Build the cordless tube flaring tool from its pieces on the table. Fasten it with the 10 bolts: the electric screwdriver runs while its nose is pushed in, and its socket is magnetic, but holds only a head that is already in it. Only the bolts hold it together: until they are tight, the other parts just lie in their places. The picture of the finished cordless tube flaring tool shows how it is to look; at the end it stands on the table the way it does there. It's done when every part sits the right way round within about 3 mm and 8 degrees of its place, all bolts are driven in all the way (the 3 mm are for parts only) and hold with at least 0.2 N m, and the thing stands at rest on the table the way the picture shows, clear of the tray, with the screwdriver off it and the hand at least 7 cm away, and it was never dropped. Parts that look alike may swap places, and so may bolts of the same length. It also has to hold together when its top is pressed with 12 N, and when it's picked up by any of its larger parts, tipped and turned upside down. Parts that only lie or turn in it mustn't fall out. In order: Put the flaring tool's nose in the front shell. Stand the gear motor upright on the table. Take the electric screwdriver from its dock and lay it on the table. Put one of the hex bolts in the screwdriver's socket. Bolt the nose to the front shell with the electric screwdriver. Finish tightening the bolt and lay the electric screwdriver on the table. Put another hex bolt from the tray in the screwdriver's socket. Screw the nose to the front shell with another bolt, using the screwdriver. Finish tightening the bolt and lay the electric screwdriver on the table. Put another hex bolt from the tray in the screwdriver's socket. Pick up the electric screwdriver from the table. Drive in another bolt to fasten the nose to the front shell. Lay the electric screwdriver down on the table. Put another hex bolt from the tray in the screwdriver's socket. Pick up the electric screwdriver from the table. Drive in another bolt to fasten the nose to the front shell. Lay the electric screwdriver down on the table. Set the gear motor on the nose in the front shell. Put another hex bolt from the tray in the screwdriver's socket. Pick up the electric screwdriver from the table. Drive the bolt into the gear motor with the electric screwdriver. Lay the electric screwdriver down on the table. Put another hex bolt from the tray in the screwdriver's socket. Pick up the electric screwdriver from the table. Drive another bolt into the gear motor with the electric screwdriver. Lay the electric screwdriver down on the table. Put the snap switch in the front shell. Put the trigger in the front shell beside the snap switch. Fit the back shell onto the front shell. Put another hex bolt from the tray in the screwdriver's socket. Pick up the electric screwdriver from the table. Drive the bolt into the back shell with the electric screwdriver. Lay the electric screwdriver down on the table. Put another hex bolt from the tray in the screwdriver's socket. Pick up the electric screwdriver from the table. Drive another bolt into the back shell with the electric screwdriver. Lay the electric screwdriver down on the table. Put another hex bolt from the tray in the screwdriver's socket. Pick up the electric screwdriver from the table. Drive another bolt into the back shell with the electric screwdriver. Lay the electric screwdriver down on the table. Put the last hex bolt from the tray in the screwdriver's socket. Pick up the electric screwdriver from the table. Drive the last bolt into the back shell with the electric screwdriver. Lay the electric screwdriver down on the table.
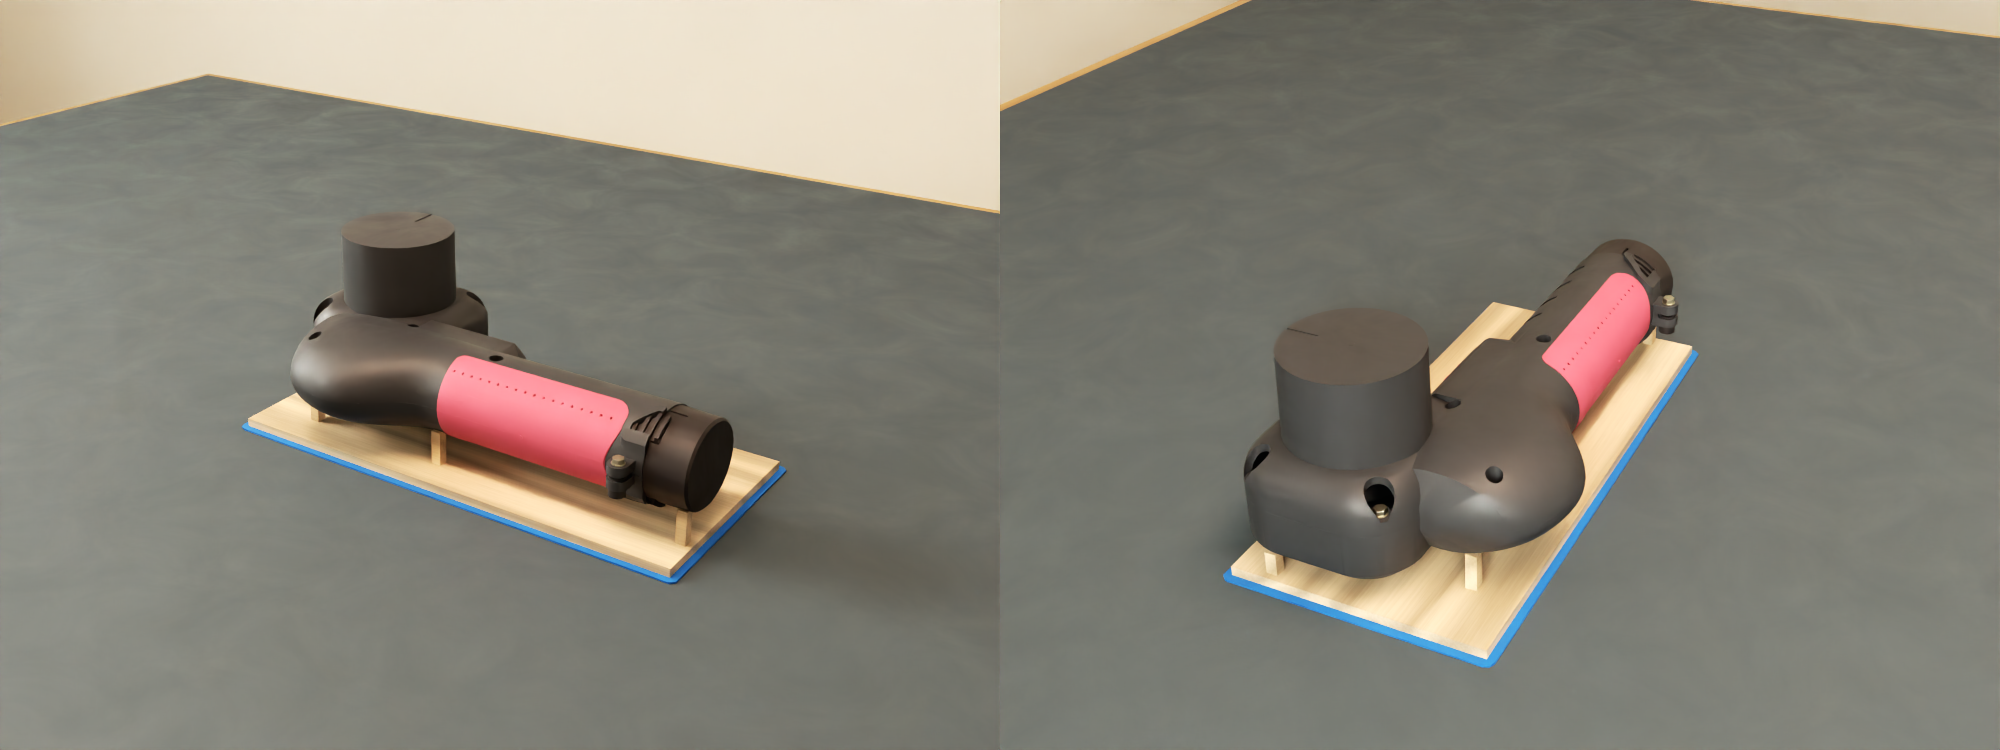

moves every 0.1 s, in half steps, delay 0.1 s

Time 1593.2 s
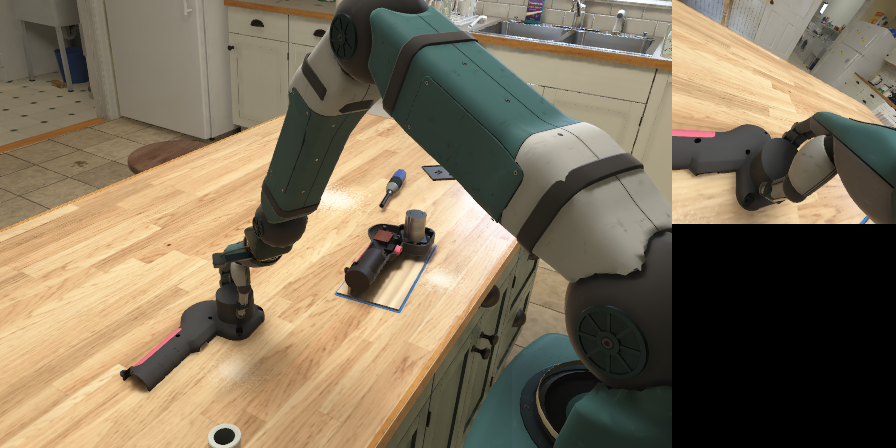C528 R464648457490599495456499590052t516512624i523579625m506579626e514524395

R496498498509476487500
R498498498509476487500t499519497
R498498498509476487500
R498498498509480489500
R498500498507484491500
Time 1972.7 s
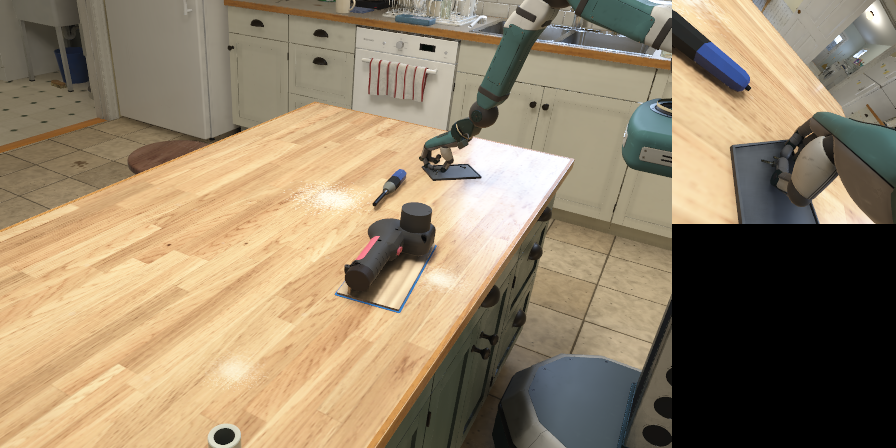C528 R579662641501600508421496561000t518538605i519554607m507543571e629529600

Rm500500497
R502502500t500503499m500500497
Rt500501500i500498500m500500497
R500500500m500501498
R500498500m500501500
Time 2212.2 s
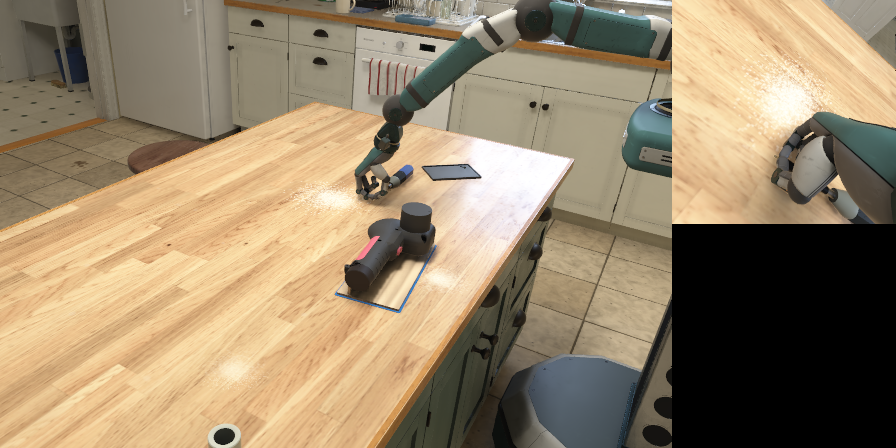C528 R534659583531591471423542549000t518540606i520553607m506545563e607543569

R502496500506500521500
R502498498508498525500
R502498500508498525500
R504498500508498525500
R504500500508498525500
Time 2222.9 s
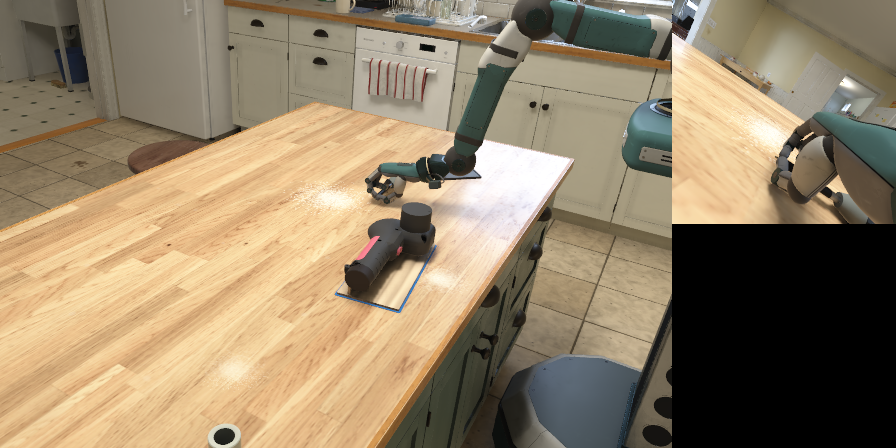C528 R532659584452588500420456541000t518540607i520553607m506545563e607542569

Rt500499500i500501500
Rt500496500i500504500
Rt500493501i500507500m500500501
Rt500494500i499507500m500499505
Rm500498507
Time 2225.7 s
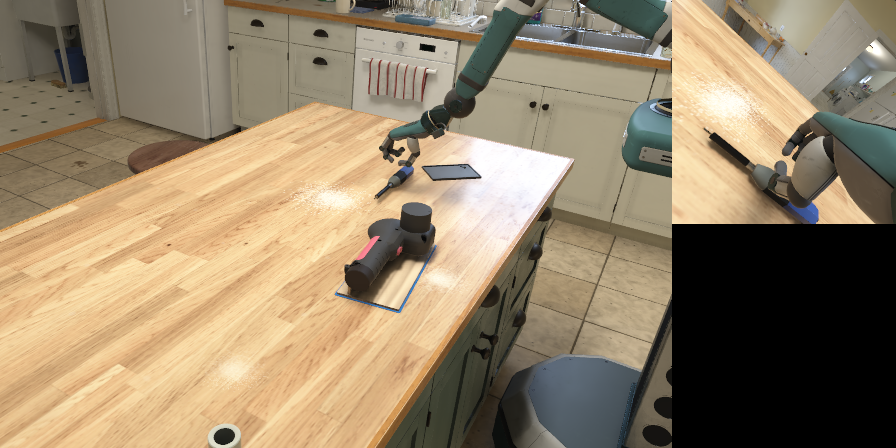C528 R549644611492600501413492548004t518533606i518561607m507544574e621518580

R522506544497504488500
R515512529
R509510517500502498500
hold
hold
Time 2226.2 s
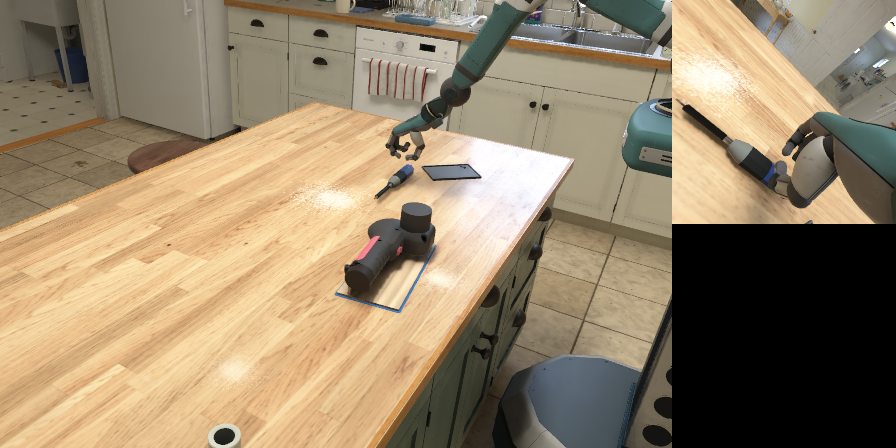C528 R553645619500600500414500550004t518533606i518561607m507544574e622519584

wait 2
Ri500500501
Rt500496506i499505507m499500506
Rt500484515i499519516m499503522
Rt501468518i502534516m497531545
Rt500464512i504535509m499554544
Rt497473503i506524501m500552526
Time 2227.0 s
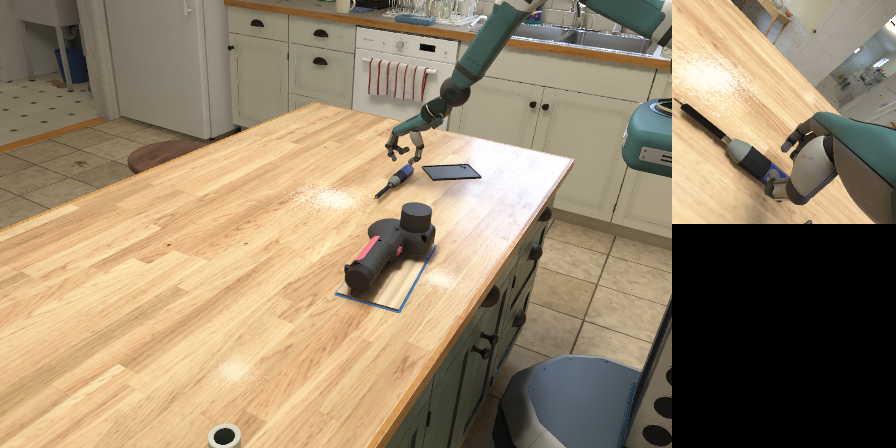C528 R553645619500600500414500550031t518518621i517580624m505548599e622519584

Rt497484498i505510499m503535507
Rt497492498i503504499m502517500
hold
hold
hold
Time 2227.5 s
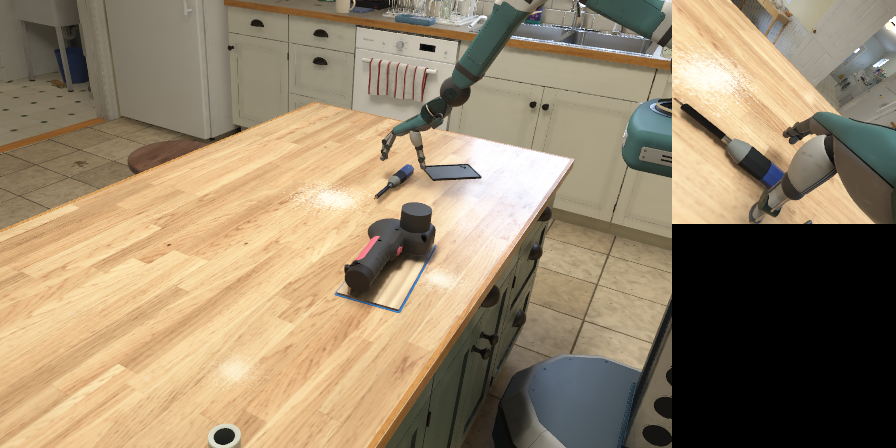C528 R553645619500600500414500550096t515488623i524606624m506606626e622519584

hold
hold
hold
hold
hold
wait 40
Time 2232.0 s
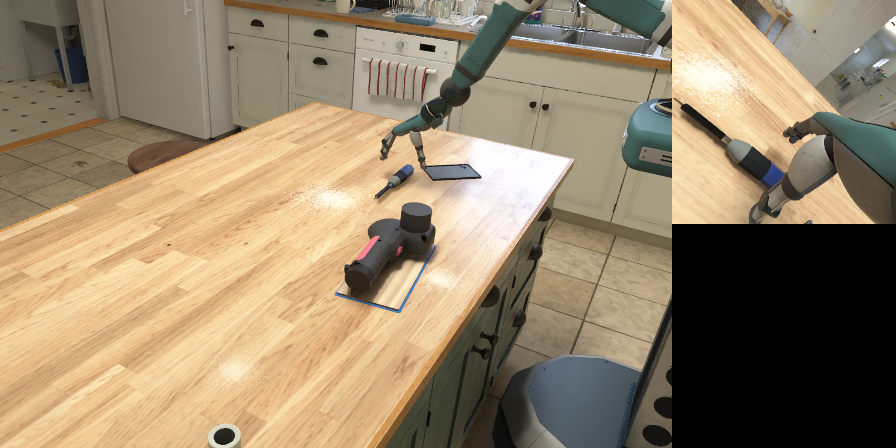C528 R553645619500600500414500550096t515488623i524606624m506606626e622519584

Rt500505501i500496501m500495500
R498508496t500512502i500488501m500488500
R495520491500498500500t500515501i500488501
R491534489t500513500i500492499m500489500
R491544489500498500500t500510500i500492499m500488500
R495540493t500502500i501500500m500499500
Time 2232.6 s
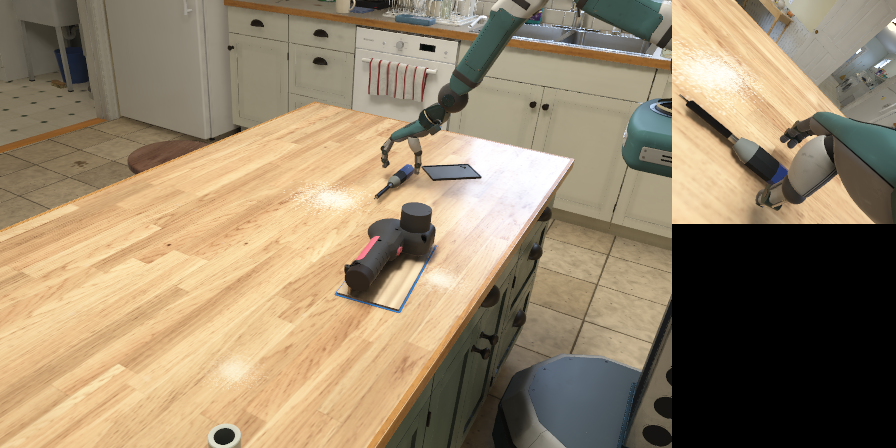C528 R552651618500600500413500549070t515505624i523591625m506590626e619524584

R498528498t500513500i500493500m500494499
R500518500t501524498i499488500m500489499
R498512500t502533494i499482499m500483497
Rt500494500i500499500m500499501
Rt499483501i501505500m500505501
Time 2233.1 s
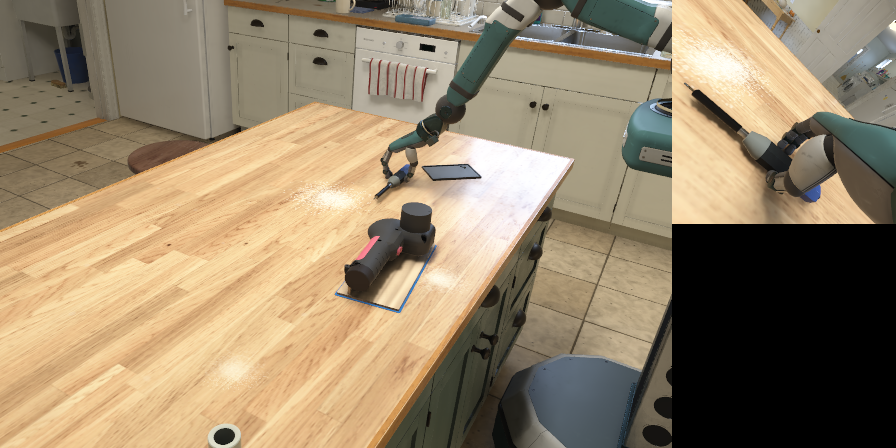C528 R551656617500600500413500549033t516528623i523576625m506576624e618528585

Rt499478501
Rt500502500i500495500m500495500
Rt500506500i500495500m500495500
Rt500506500i500495500m500495500
Rt500504500i500495500m500495500
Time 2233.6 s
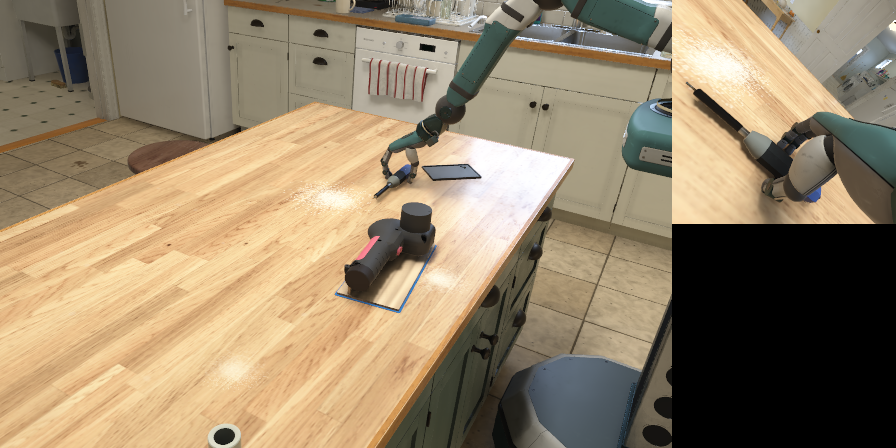C528 R551656617500600500413500549046t515516624i524577626m506578625e618528585

Rt500504500i500495500m500495500
Ri500495500m500495500
Rt500504500i500495500m500495500
Rt500504500i500495500m500495500
Rt500504500i500495500m500495500
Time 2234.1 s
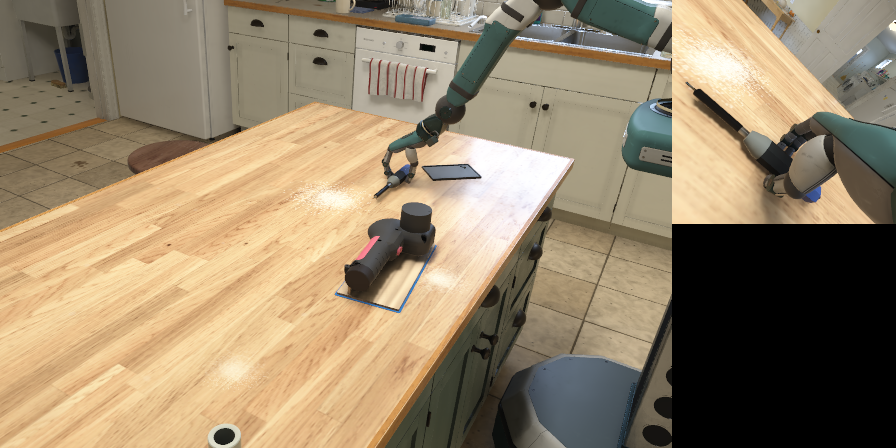C528 R551656617500600500413500549034t515521624i524570626m506570626e618528585

Rt500504500i500499500m501500500
Rt500504500i500501500m500501500
Rt500504500
Rt500504500
Rt500504499i500495499m500496499
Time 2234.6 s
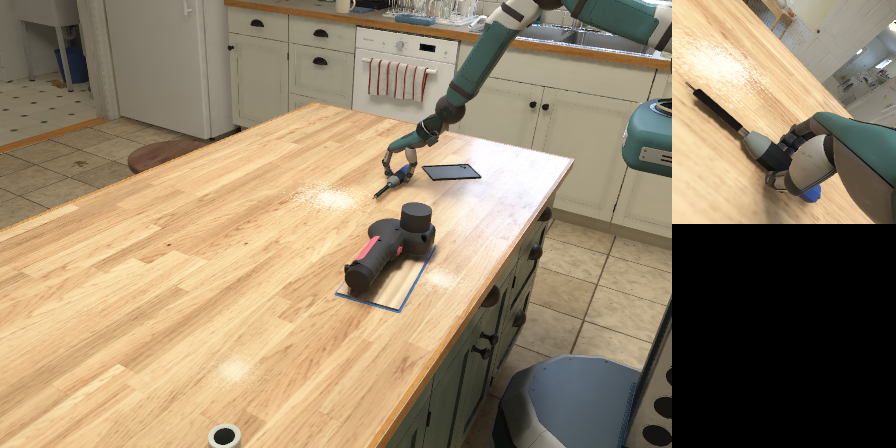C528 R551656617500600500413500549030t515526624i524571626m506571626e618528585

Rt501515496i499489498m500490497
Rt502526491i498484496m500485495
Rt503529489i498483495m499485494
Rt503530489i498483495m499484494
hold
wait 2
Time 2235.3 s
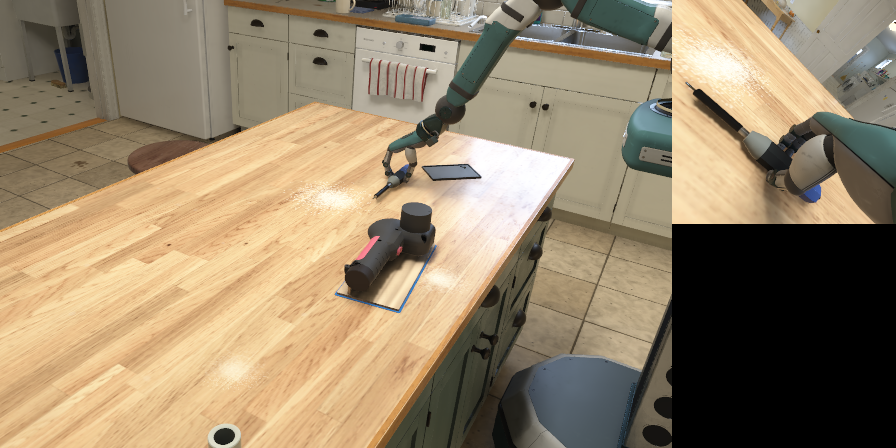C528 R551656617500600500413500549026t515527624i524568626m506569625e618528585

hold
hold
R500492500
R498470500
R496440500
R498410500m500485494
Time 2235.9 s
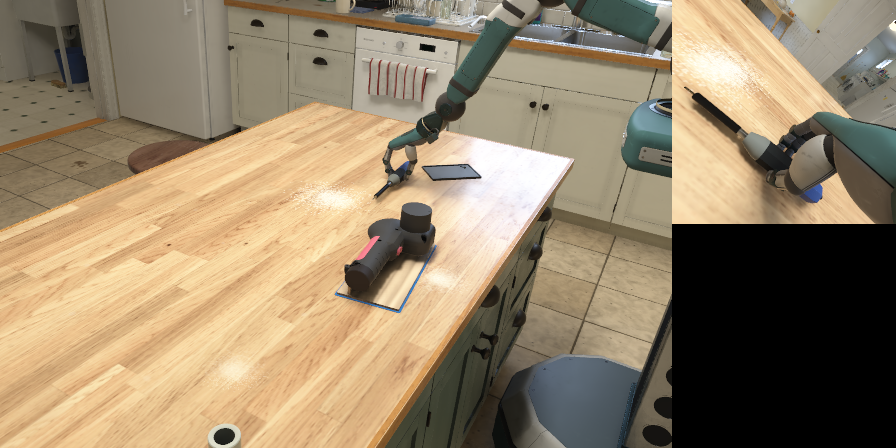C528 R551651617500600500413500549026t515527624i524568626m506568625e619524584

R500396500502498500500
R498392500504496498500
R489402491506488497500
R473418469515472493500
R459436446523456492500
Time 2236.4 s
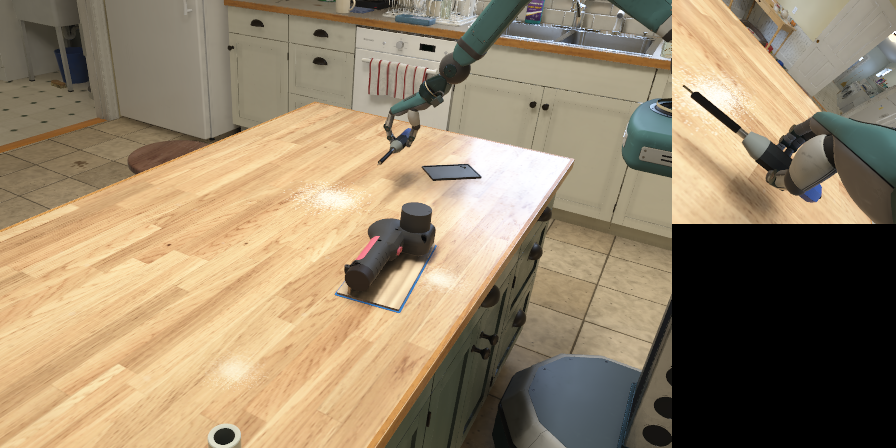C528 R548626615502600505408499540026t515527624i524568626m507568625e627507578

R452450431527450494500
R453458423526450496500
R453456417526450498500
R458456412526450498500
R460458406528452502500
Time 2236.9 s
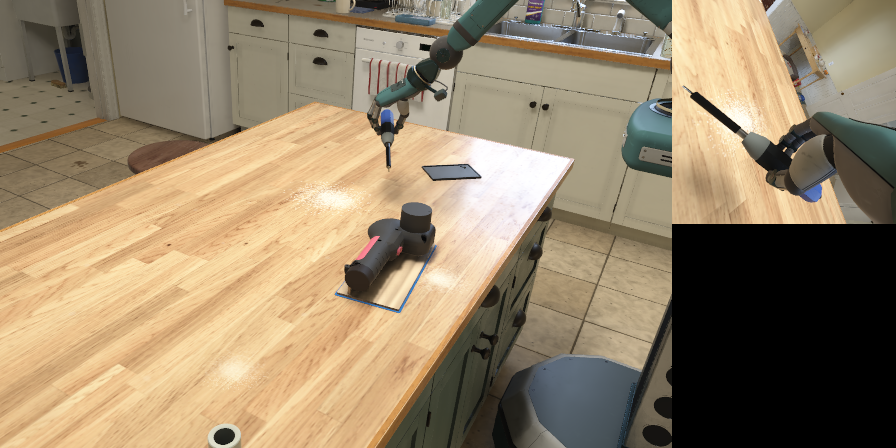C528 R536615597497595530400499495026t515527624i524568626m507568625e626502566

R465462402528452506500
R469464399527454508500
R475466397527454510500
R483466398529456513500
R493464401529458517500
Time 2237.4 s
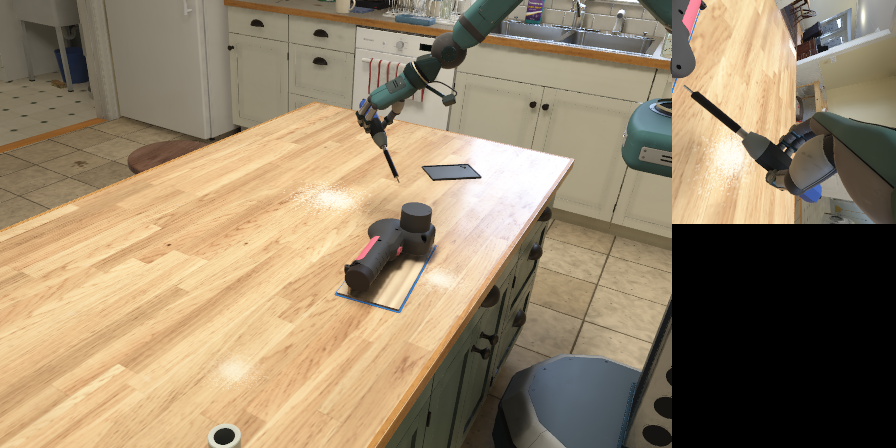C528 R528606575477585547409498458026t516527624i524568626m507568625e627498557

R503462402526462518500
R513462401526462520500
R523462402526464522500
R531468402526466524500t503531488
R535474403526466528500
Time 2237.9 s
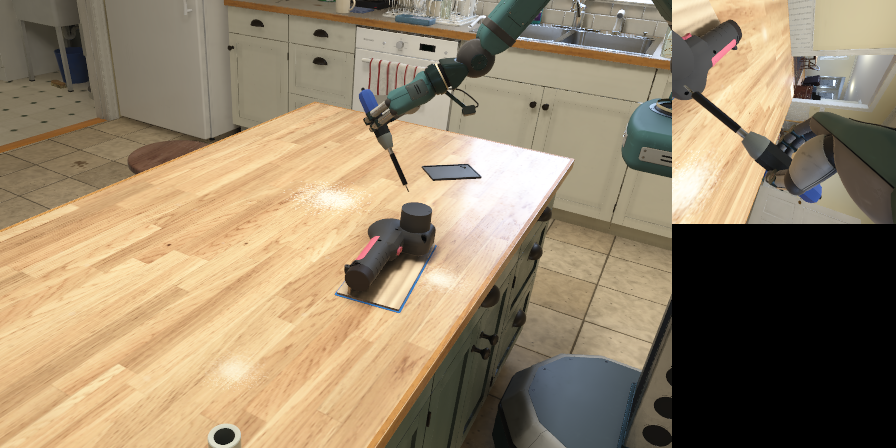C528 R530596551446565553429498430026t516527624i524568626m507568625e632492546

R541480405525468532500
R548482408523470534500
R558482413523472536500
R567482420523474538500
R573490424523474540500t502530488m498486495
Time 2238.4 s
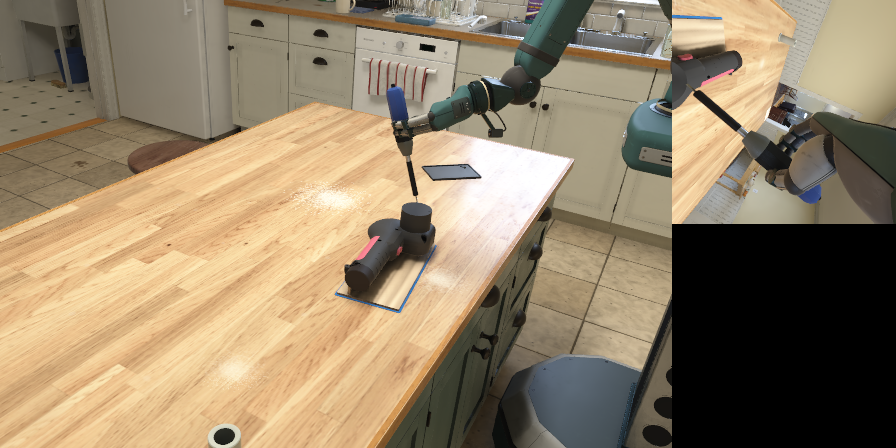C528 R541590527417533545452498412026t517527624i524568626m507568625e636490537

R573508426520476542500
R566530438515480537500
R544548462510488525500
R520554484505494512500
R505546494501498506500
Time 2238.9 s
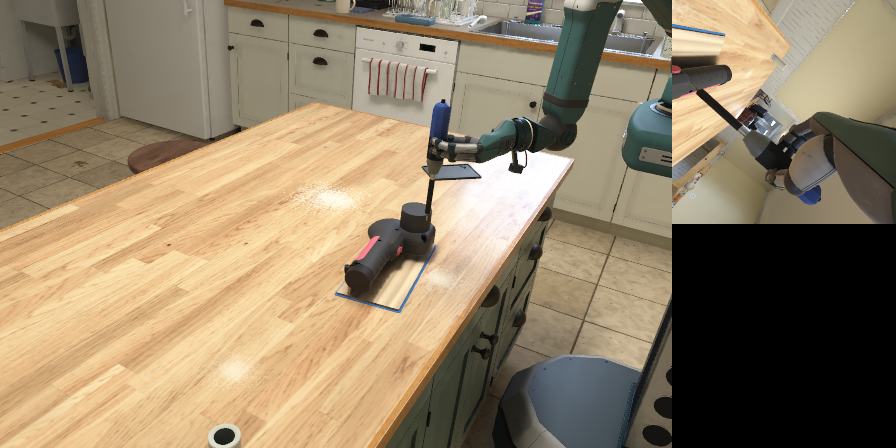C528 R555594512406502533467499406026t517527624i524568626m506568625e627500526

R500532500t501530489
R500516500
hold
hold
hold
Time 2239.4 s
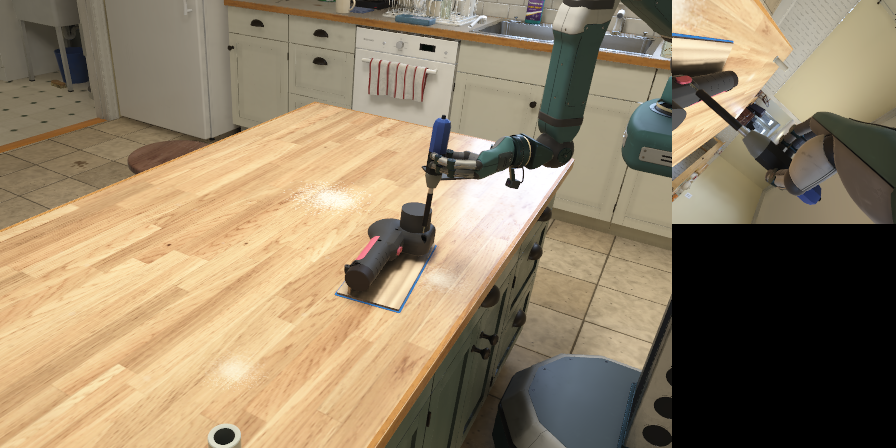C528 R556600511405500533467499405026t517527624i524568626m506568625e621508524

hold
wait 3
Rt500530489
Rm500486495
hold
hold
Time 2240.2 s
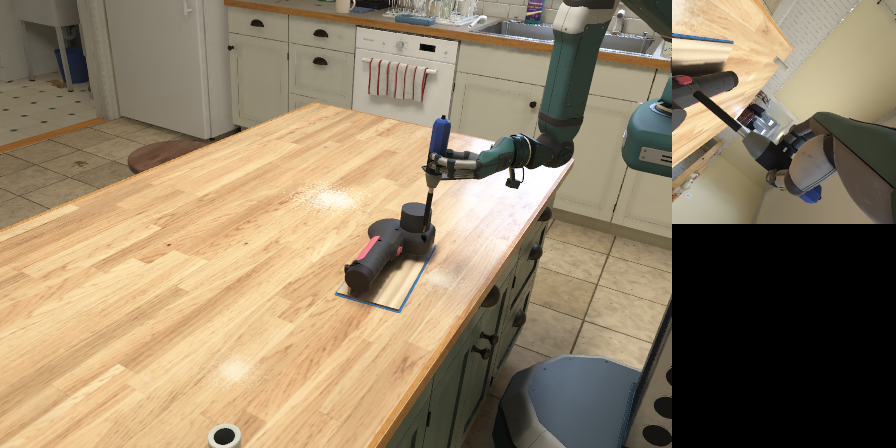C528 R556600511405500533467499405026t515527624i524568626m506568626e621508524

hold
hold
hold
hold
hold
hold
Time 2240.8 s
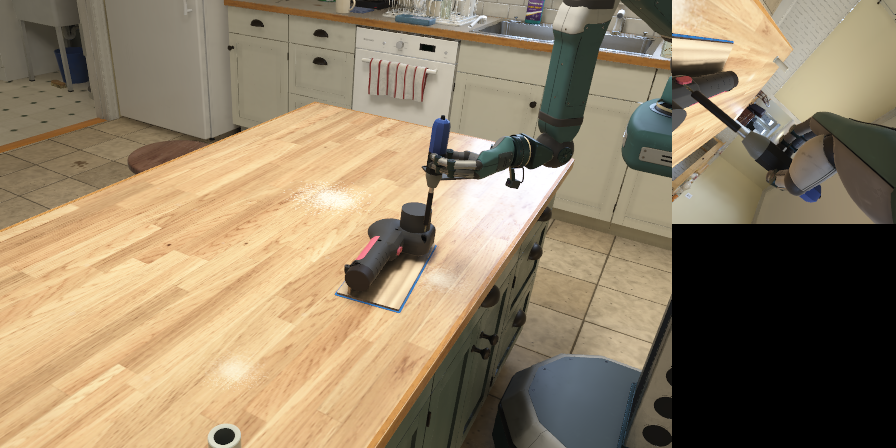C528 R556600511405500533467499405026t515527624i524568626m507568626e621508524

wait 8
R500498502
R501500506
R503502508500502498500
R503504510t502530488
R503504510498502498500
R501506510
R501508506m499485494
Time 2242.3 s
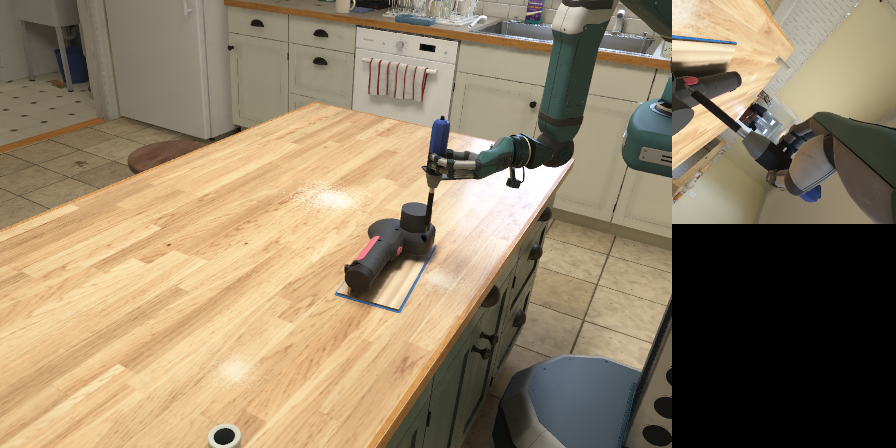C528 R556601514406502534466499406026t515527624i524568626m507568626e621509525

R500508502
R500510500
R500510500
R500510502500500500500
R500510502
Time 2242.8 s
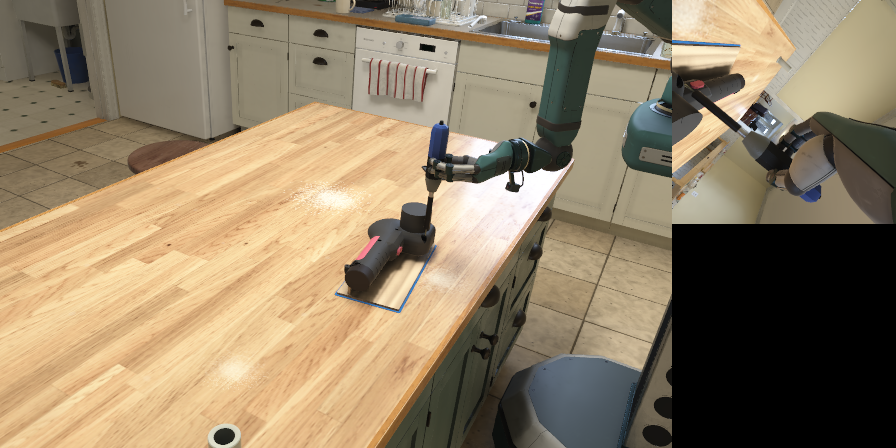C528 R556604514406502534466498406026t516527624i524568626m507569626e619511524

R500510502
R500510502
hold
hold
R500498502500500500500
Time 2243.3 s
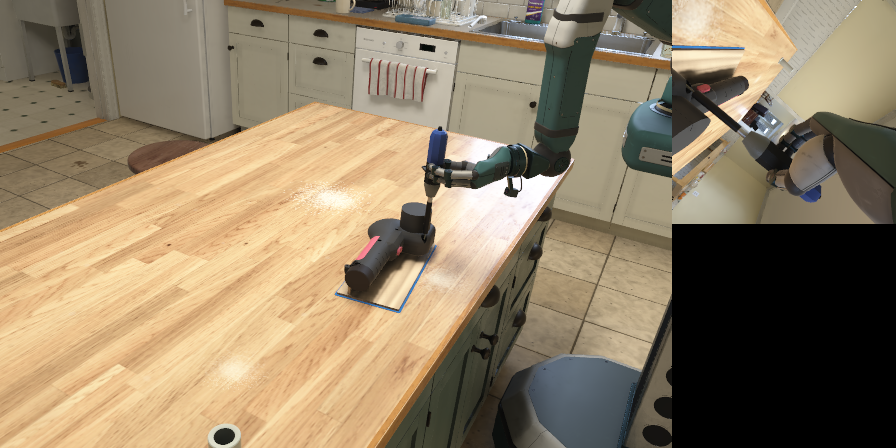C528 R556607514406502535465498406026t516527624i524568626m507569626e618513524

hold
hold
Rt502529489
R502498500
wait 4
Ri497483495
hold
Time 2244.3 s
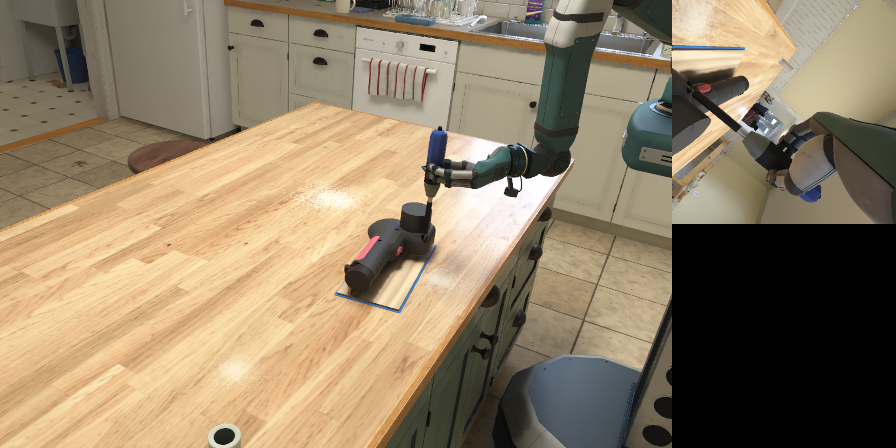C528 R556607515406502535465499406026t516527624i524568626m507568626e618513524

hold
hold
hold
hold
hold
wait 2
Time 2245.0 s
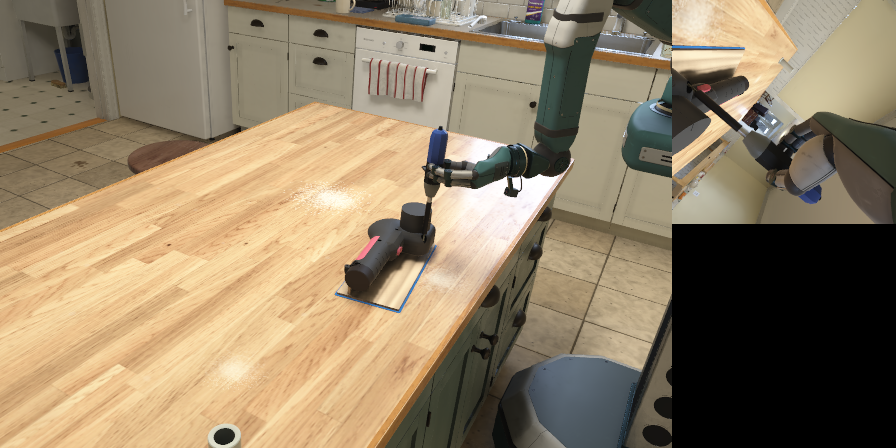C528 R556607515406502535465499406026t516527624i523568626m506568625e618513524

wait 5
Rt501529489
hold
R502500502
R504500504
R504502504
R502506502
R500506502
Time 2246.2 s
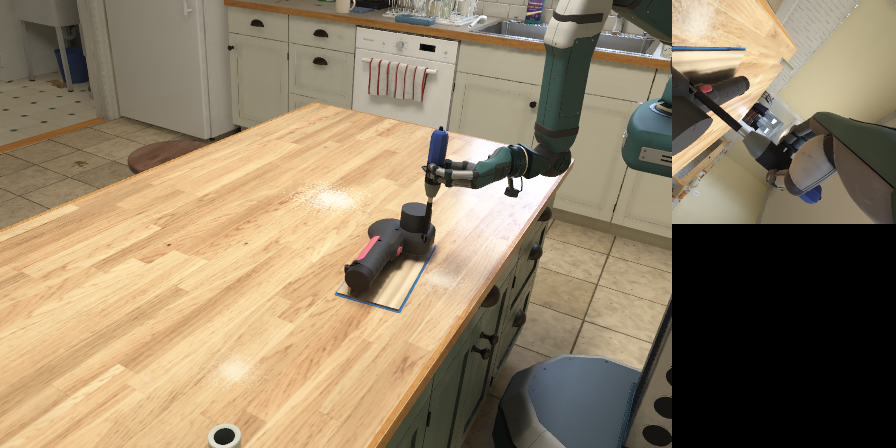C528 R556607515406502535465499406026t516527624i523568626m506568625e617514524

R500506502
R500504502500500500500
hold
hold
R502502500
hold
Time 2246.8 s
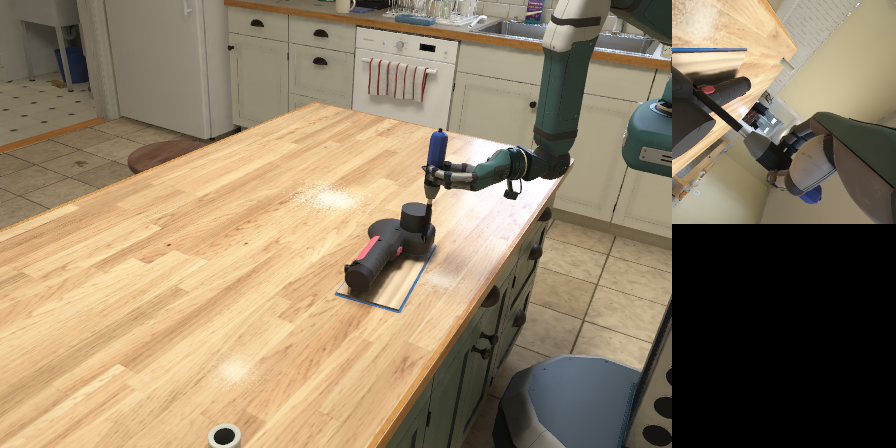C528 R556608515406501535465498406026t515527624i523568626m506568625e617515524

hold
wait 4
R500498500
R500494500
R500492500
R500490500t501529489
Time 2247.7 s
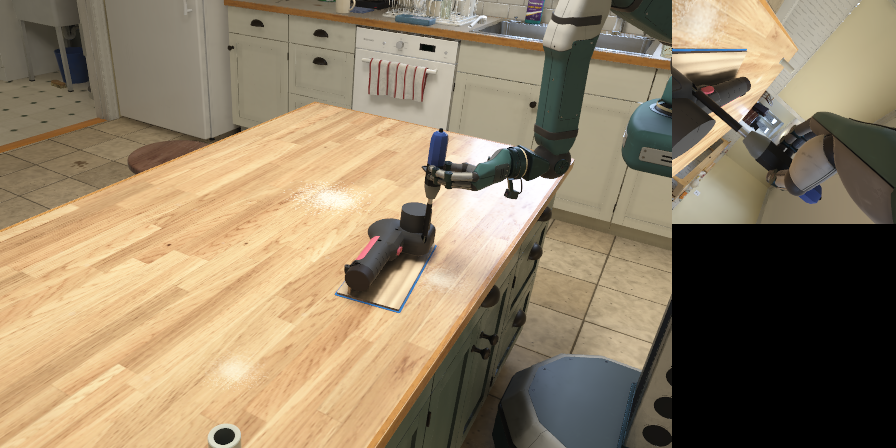C528 R556608515406502535465499406026t515527624i523568626m506568625e617515524

Ri499483495
hold
hold
hold
hold
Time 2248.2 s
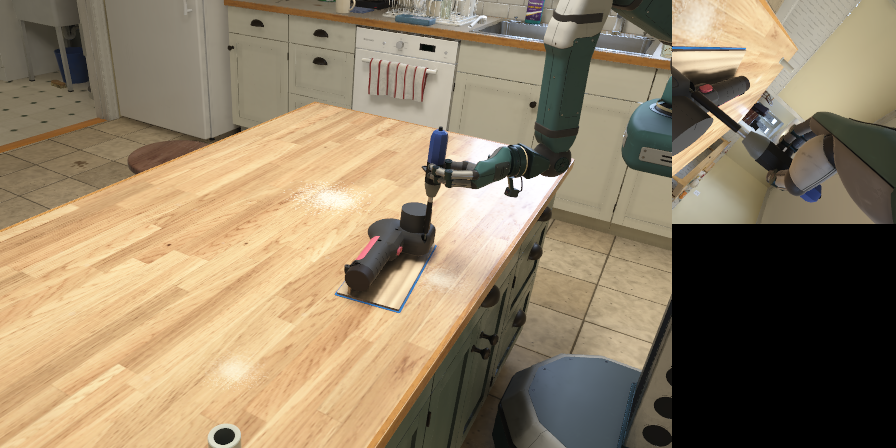C528 R556607515406502535465499406026t515527624i524568626m506568625e617514525

hold
hold
hold
hold
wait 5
R498498498
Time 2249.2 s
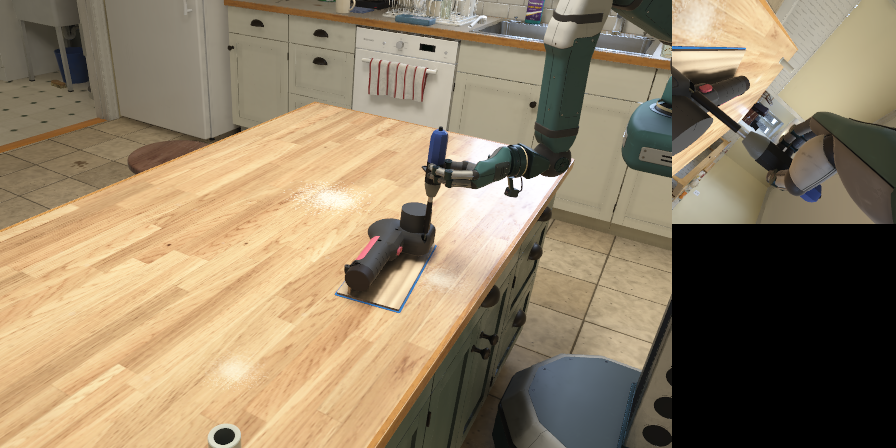C528 R556607515406502535465499406026t515527624i524568626m506568625e617514525

R496498496
R497498494
R498498496
R500498498500500500500
Rt502529489
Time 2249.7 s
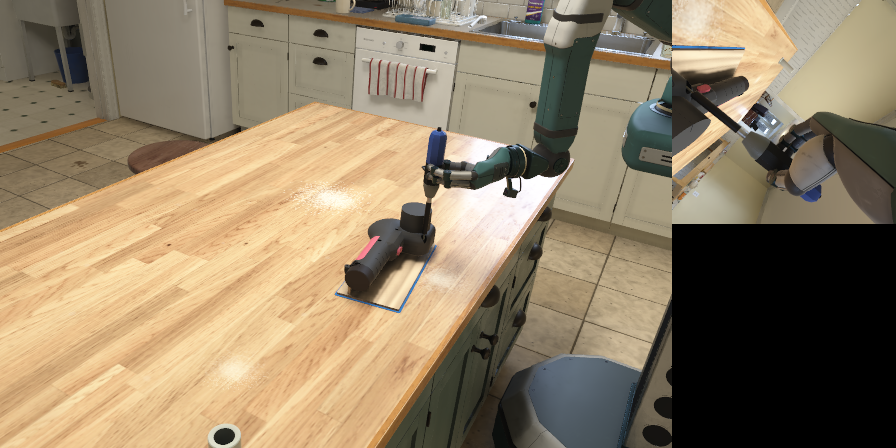C528 R555607514406502534465499406026t515527624i524568626m506568625e618514524

hold
hold
hold
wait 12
R502500500
R502502500
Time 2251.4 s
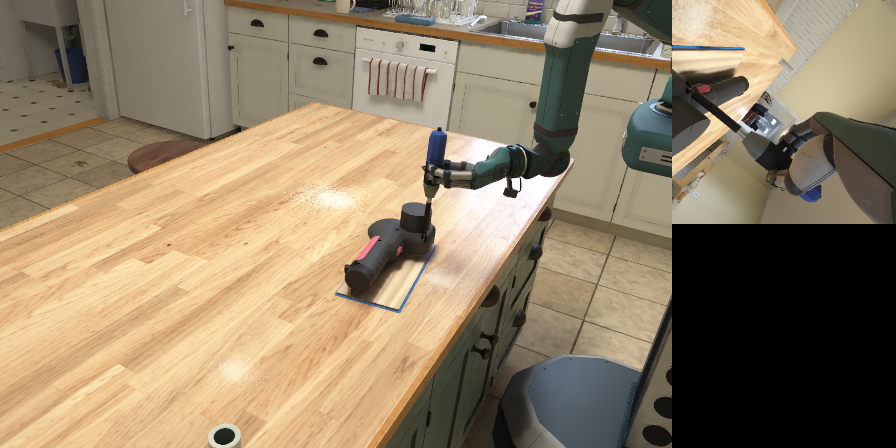C528 R555607514406502534466499406026t515527624i524568626m506568625e618514524

R502506500
R500508500
R500506500
Ri497483494
hold
